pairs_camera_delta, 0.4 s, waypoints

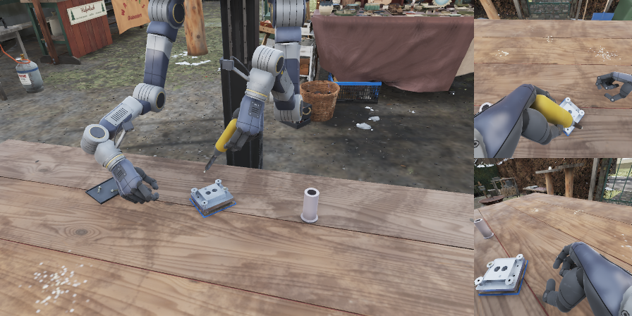R -227 102 958, 67 52 53, 25 51 -82, 11, tips 18 28 106, 18 66 108, 6 44 74, -10 40 66, -21 39 59. L -21 -49 926, -48 58 66, -8 -78 62, 21, tips 16 -28 124, 23 -66 125, 7 -62 124, -10 -43 56, -21 -42 51. Base. Camera 662, -4 -84 -54

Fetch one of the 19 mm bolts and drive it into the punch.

R: position x=+0 y=+0 z=+0 grip=-1 thumb thumb_x=+0 thumb_y=+0 thumb_z=+0 index index_x=+0 index_y=-1 index_z=+0 middle middle_x=+0 middle_y=+0 middle_z=+1 ring ring_x=+0 ring_y=+0 ring_z=+0 little little_x=+1 little_y=+0 little_z=+0 | L: position x=-31 y=-4 z=-13 rotation rx=-11.7 ry=+23.9 rz=+4.4 grip=-15 thumb thumb_x=+2 thumb_y=-16 thumb_z=-5 index index_x=-2 index_y=+13 index_z=-4 middle middle_x=+0 middle_y=+6 middle_z=-2 ring ring_x=+0 ring_y=+1 ring_z=+0 little little_x=+0 little_y=+0 little_z=+0 | base forward=+0 left=-1 turn_left=+0.0
